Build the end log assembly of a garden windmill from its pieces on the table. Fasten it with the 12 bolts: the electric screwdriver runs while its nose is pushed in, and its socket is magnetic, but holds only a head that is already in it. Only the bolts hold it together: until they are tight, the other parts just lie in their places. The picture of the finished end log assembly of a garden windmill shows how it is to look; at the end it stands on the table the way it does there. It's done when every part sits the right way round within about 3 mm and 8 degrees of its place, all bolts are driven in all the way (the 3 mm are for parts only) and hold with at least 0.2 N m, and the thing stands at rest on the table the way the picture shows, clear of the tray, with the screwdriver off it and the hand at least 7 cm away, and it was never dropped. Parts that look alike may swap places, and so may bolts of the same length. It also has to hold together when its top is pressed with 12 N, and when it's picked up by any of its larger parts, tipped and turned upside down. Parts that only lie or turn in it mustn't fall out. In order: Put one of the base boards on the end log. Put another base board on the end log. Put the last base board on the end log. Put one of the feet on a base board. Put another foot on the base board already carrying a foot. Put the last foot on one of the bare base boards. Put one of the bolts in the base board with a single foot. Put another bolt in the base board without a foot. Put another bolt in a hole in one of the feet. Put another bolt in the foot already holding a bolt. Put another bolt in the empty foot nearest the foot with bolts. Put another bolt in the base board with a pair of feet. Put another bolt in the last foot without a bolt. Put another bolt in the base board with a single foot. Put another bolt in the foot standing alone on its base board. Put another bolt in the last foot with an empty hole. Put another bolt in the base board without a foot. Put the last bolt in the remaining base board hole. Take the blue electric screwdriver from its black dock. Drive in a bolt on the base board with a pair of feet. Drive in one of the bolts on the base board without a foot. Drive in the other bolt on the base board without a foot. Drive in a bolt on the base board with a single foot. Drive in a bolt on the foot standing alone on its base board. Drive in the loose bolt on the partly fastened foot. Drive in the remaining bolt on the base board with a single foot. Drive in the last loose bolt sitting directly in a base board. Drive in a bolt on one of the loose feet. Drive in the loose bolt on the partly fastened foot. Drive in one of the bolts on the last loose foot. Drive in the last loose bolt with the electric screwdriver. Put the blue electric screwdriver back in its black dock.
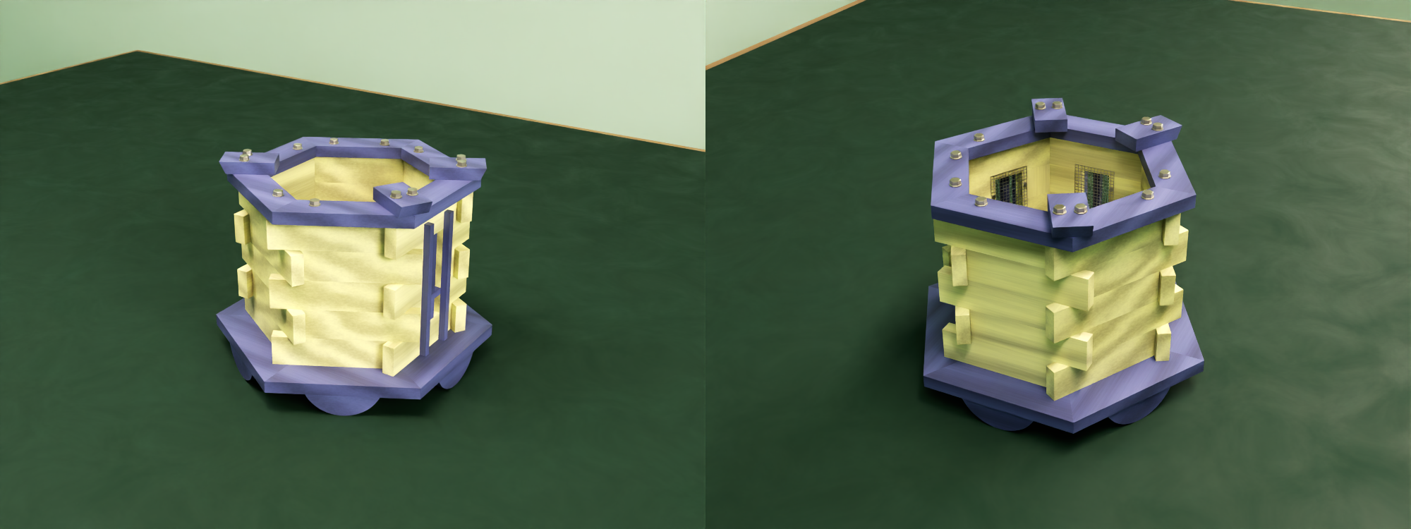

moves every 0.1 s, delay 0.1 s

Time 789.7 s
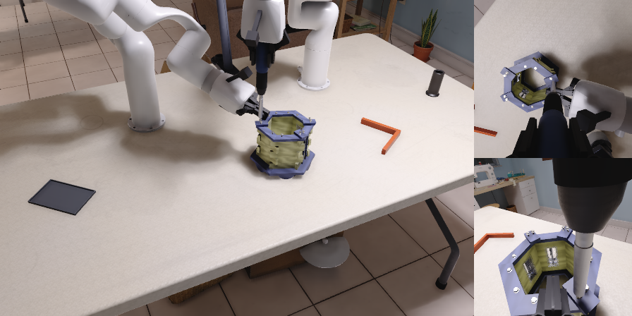C538 R518668508584535458452511413000e396574527 L514623501500600501405500531034e564570595

hold
hold
hold
hold
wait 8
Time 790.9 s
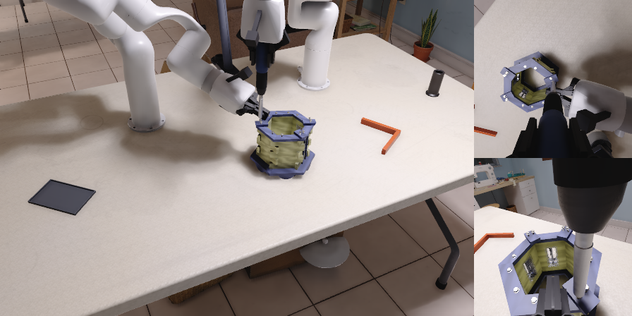C538 R518668508584535458452511413000e396574527 L514623501500600501405500531034e564570595

hold
hold
hold
hold
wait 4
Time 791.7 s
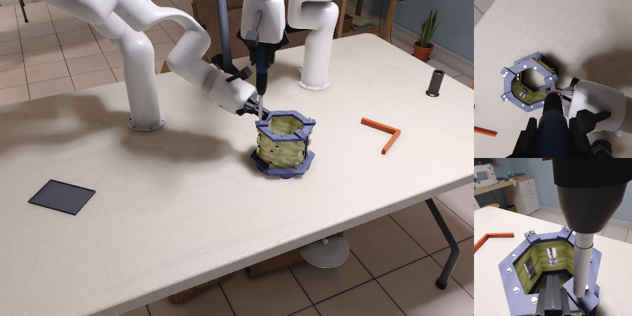C538 R518668508584535458452511413000e396574527 L514623501500600501405500531034e564570595

hold
hold
hold
hold
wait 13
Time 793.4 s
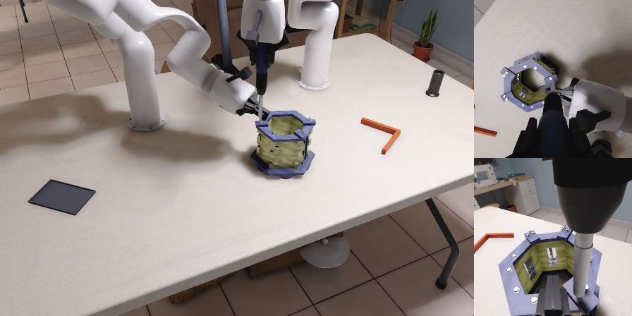C538 R518668508584535458452511413000e396574527 L514623501500600501405500531034e564570595

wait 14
L500500500
L500501499
L500501500
L500501500
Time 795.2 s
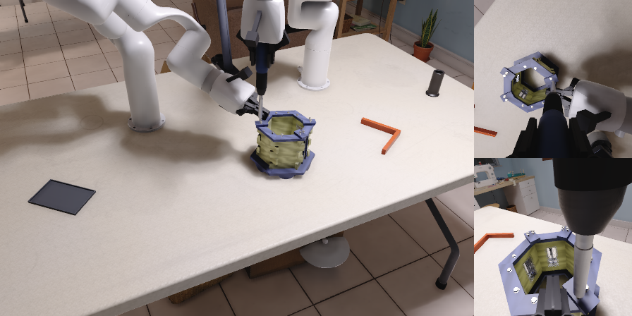C538 R518668508584535458452511413000e396574527 L514623501500600501405500531034e564570595

hold
L500501500
L500501500
L500501500
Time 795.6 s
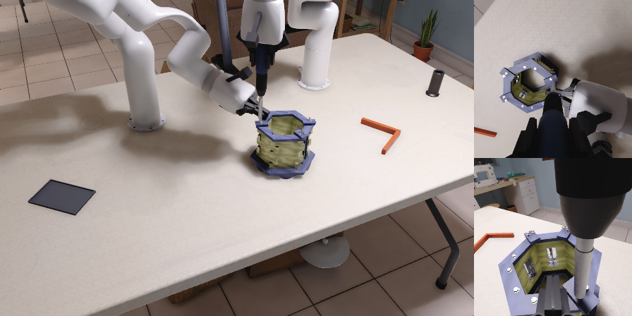C538 R518668508584535458452511413000e396574527 L514624501500600501405500531034e564570595

L500501500
hold
L500501500
hold
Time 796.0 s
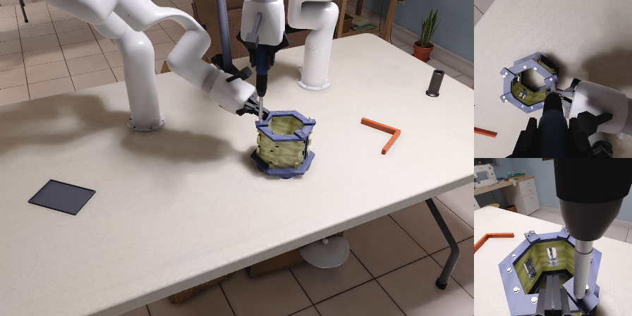C538 R518668508584535458452511413000e396574527 L514624501500600501405500531034e564570595

hold
hold
hold
hold
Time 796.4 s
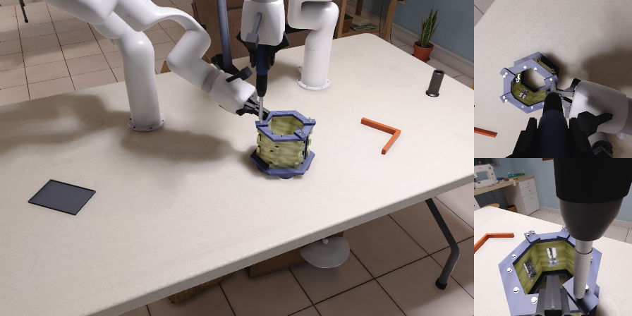C538 R518668508584535458452511413000e396574527 L514624501500600501405500531034e564570595

hold
hold
L500500500
hold
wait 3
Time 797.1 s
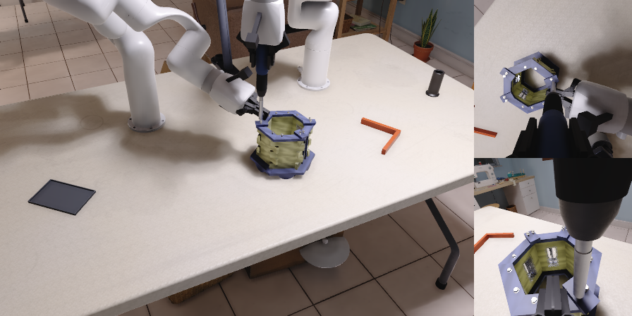C538 R518668508584535458452511413000e396574527 L514624501500600501405500531034e564570595

hold
L500499500
hold
L500500500
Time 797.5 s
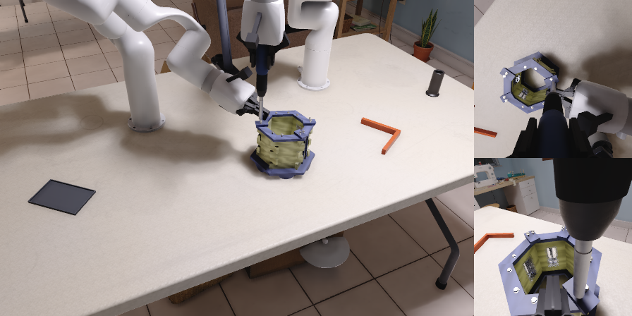C538 R518668508584535458452511413000e396574527 L514624501500600501405500531034e564570595

hold
hold
L499499500
hold
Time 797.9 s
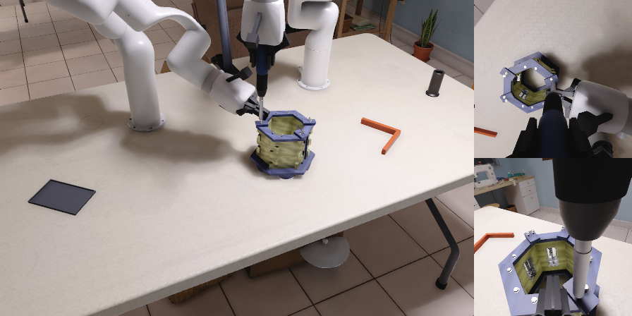C538 R518668508584535458452511413000e396574527 L514624501500600501405500531034e564570595

L499500500
L500500500
hold
hold
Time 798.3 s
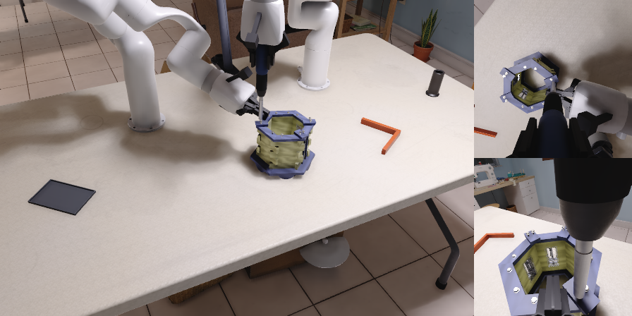C538 R518668508584535458452511413000e396574527 L514624501501600501405500531034e564570595

hold
hold
hold
hold
hold
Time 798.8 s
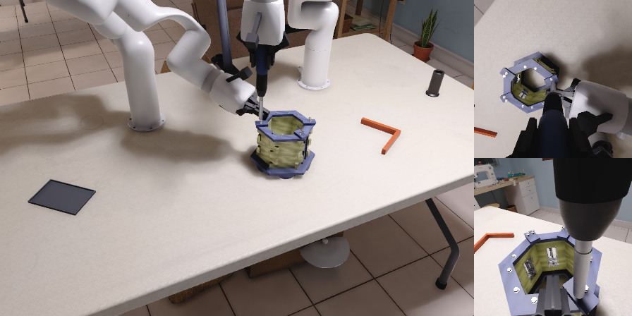C538 R518668508584535458452511413000e396574527 L514624501500600501405500531034e564570595

hold
hold
hold
hold
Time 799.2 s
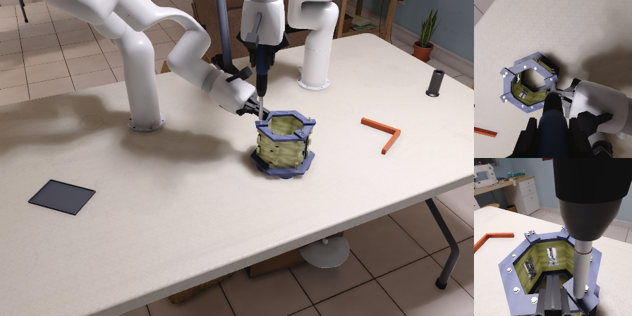C538 R518668508584535458452511413000e396574527 L514624501500600501405500531034e564570595

hold
hold
hold
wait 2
L499500499
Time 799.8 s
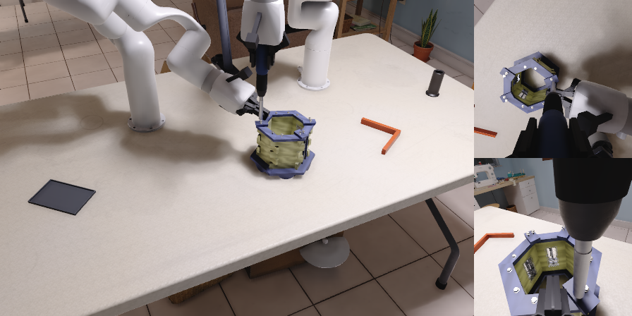C538 R518668508584535458452511413000e396574527 L514624501501600501405500531034e564570595

hold
hold
hold
L499498500
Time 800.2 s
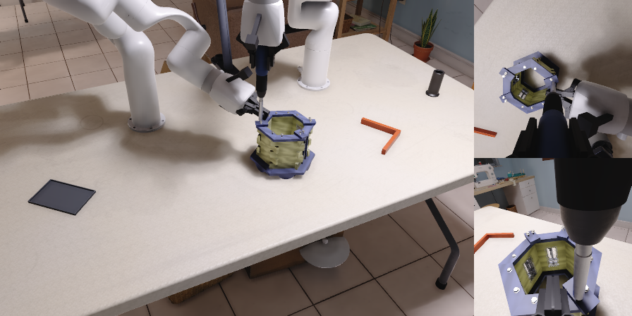C538 R518668508584535458452511413000e396574527 L514625501501600501405500531034e564570594

L500499500
L501500501
L501501501
hold
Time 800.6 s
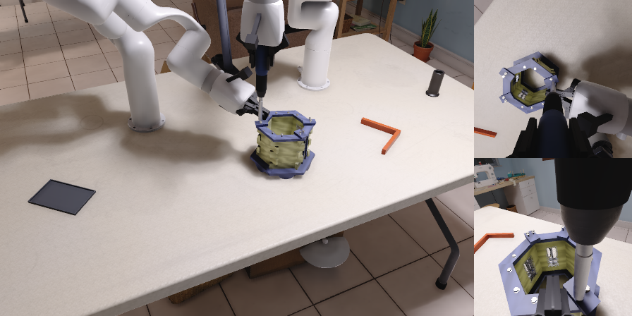C538 R518668508584535458452511413000e396574527 L514625501500600501405500532034e564570595

hold
hold
hold
hold
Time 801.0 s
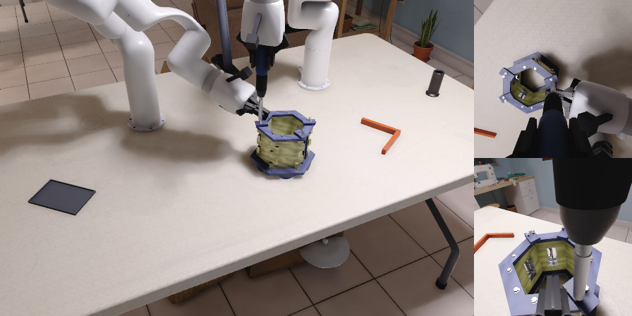C538 R518668508584535458452511413000e396574527 L514625501500600501405500531034e564570595

hold
hold
hold
hold
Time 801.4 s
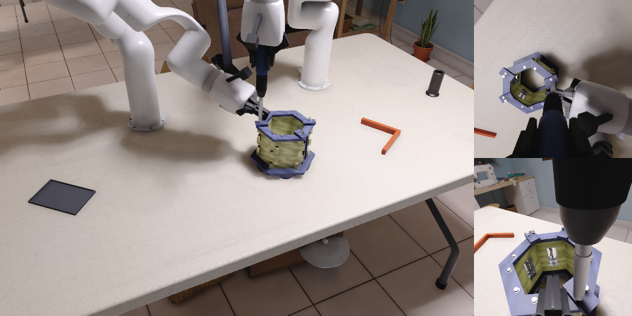C538 R518668508584535458452511413000e396574527 L514625501500600501405500531034e564570595

hold
hold
L500500500
hold
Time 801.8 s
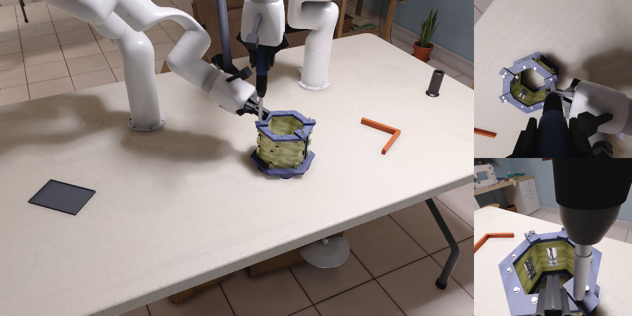C538 R518668508584535458452511413000e396574527 L514625501500600501405500531034e564570595

hold
hold
hold
hold
L500499500
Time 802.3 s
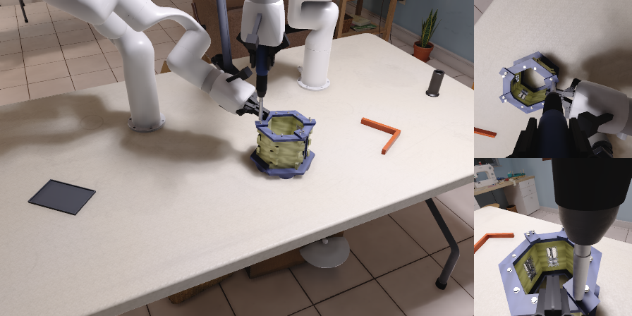C538 R518668508584535458452511413000e396574527 L514625501500600501405500531034e564570595

hold
L500500500
hold
L500499500
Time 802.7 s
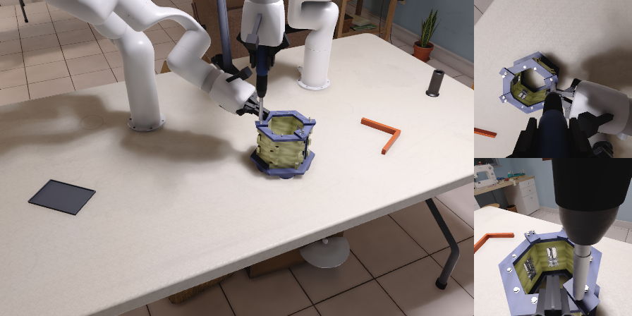C538 R518668508584535458452511413000e396574527 L514625501500600500405500531034e564570595

L500500500
hold
hold
hold
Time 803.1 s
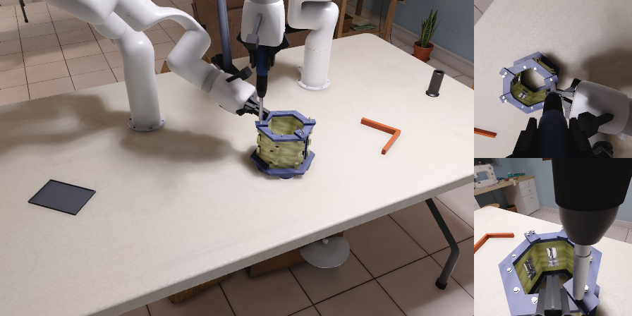C538 R518668508584535458452511413000e396574527 L514625501500600500405500531034e564570595

hold
hold
hold
hold
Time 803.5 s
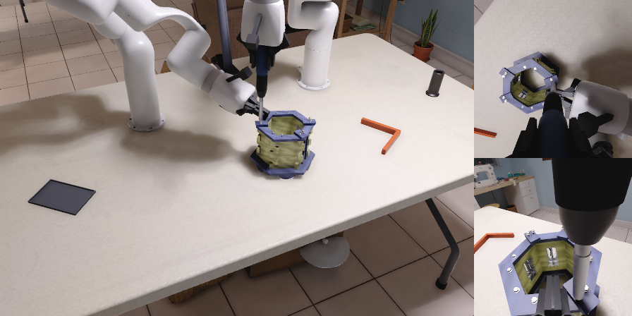C538 R518668508584535458452511413000e396574527 L514625501500600501405500531034e564570595

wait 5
L500501500
L500503500
L500505500
L500506500
L500506500
hold
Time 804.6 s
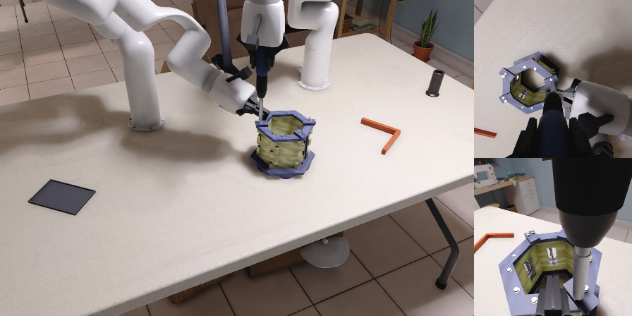C538 R518668508584535458452511413000e396574527 L514625501500600501405500531034e564570595

L500506500
L500507500
hold
hold
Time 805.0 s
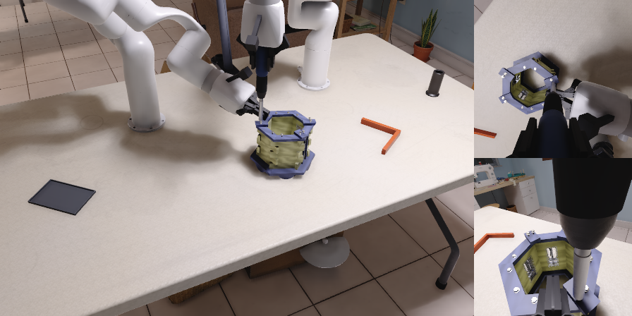C538 R518668508584535458452511413000e396574527 L514626501500600501405500531034e564570595

L501506501
hold
hold
L500506500
